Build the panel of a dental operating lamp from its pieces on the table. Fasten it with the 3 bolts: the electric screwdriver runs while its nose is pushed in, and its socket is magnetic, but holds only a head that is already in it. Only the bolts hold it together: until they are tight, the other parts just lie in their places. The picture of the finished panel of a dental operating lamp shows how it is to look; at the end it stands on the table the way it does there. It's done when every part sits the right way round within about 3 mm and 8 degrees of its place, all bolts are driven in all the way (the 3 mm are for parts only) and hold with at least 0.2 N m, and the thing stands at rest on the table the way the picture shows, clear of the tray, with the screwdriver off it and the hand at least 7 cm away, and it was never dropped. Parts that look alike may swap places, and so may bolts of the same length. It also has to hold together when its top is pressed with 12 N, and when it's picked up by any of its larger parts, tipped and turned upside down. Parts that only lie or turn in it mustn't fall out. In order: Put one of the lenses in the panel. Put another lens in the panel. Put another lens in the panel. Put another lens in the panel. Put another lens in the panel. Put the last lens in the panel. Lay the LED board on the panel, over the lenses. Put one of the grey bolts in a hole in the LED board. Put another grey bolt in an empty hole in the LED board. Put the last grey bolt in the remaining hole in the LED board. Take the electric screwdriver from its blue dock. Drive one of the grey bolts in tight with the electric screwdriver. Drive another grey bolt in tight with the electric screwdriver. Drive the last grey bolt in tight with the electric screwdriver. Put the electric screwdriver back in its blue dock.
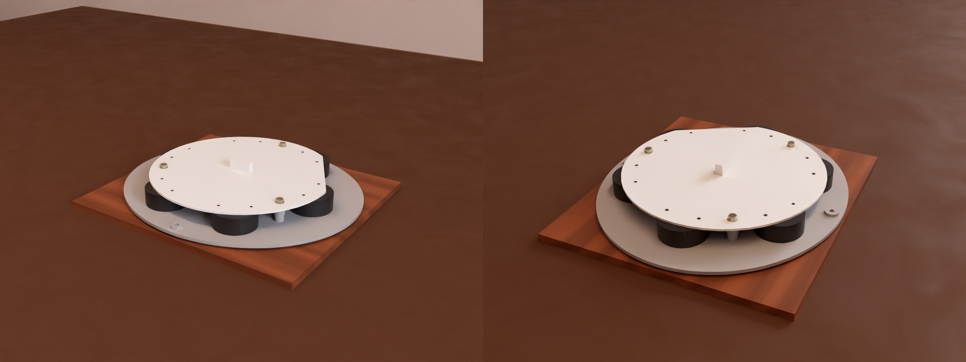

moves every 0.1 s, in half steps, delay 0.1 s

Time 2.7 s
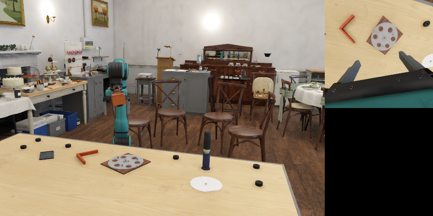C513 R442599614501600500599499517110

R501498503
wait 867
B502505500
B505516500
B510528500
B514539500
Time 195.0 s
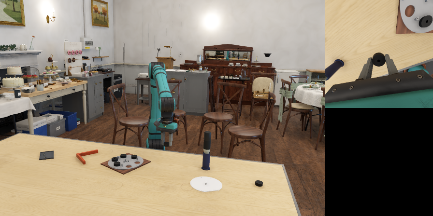C513 R507646623502600501411501547035

R366538478499488502500
R368544479501490503500
R373550479501492503500
R389558483
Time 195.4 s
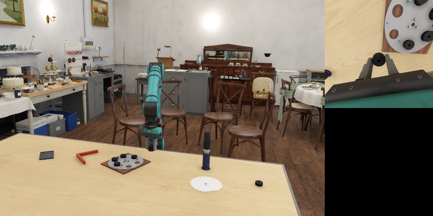C513 R483653619502600501408501540035

R415562488499496502500
R446560491
R473548495
R490532497
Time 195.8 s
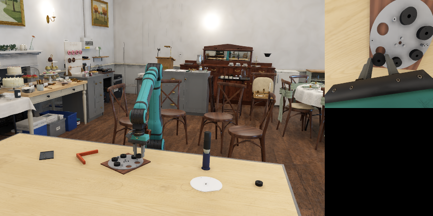C513 R469663617501600501407501538035

R499516502
hold
hold
hold
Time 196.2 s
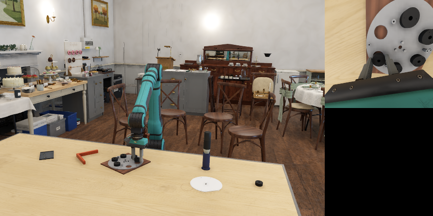C513 R469667617501600501407501538035

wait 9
R500500500
R500502500
R498506499
R500506500
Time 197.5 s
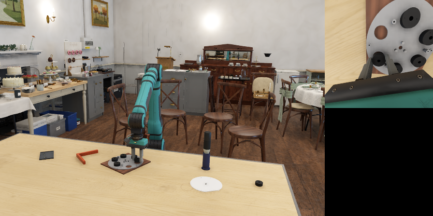C513 R469667617501600501407501537035

R500506500
hold
R502502501
hold
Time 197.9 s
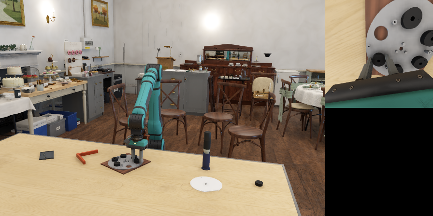C513 R469668616501600501407501538035

hold
R501498503
hold
R499498502
hold
R502500501
hold
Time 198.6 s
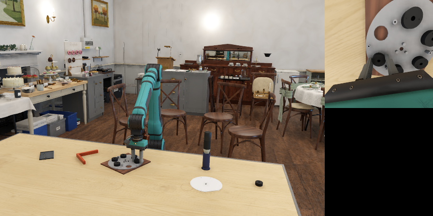C513 R469669616501600501407501538035

hold
hold
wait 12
R499498502499500502514
R501498503499500502509
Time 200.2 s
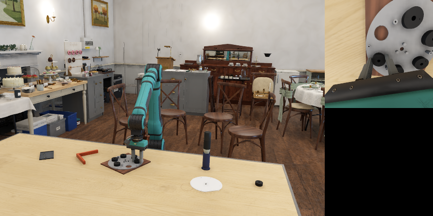C513 R469669616501600500407501538038

R501498503
R501498503500500500500
hold
hold
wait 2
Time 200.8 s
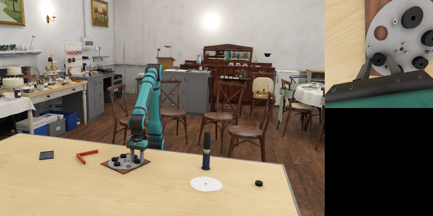C513 R469669616500600500407500538044

hold
hold
hold
hold
hold
hold
R502498501
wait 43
R501494503
R501486503
R503474499
R511458492
R524446481
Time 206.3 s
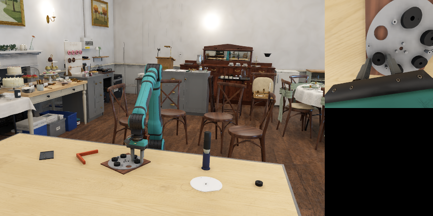C513 R469668616500600500407500538044

R547444459500498500500
R570454438500496500500
R588468421500492500500
R600480411500490500504
